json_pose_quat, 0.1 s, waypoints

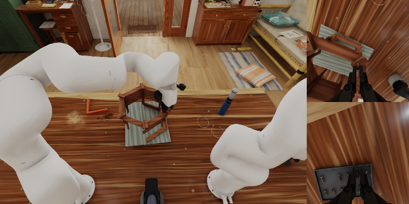R 173 -709 43, -7 -18 -98, -95 32 1, 8. L 371 -77 225, 0 0 -100, -87 -50 0, 6. Camera -83 -3 804, 64 -2 -77, -4 -100 0
{"right": {"position": [0.173, -0.709, 0.043], "rotation": [0.081, 0.579, -0.809, 0.052], "gripper": 0.008}, "left": {"position": [0.371, -0.077, 0.225], "rotation": [0.000, 0.866, -0.500, 0.001], "gripper": 0.006}}

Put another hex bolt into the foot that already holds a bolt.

{"right": {"position": [0.172, -0.713, 0.034], "rotation": [0.078, 0.584, -0.806, 0.049], "gripper": 0.009}, "left": {"position": [0.370, -0.077, 0.222], "rotation": [0.001, 0.870, -0.494, 0.002], "gripper": 0.000}}
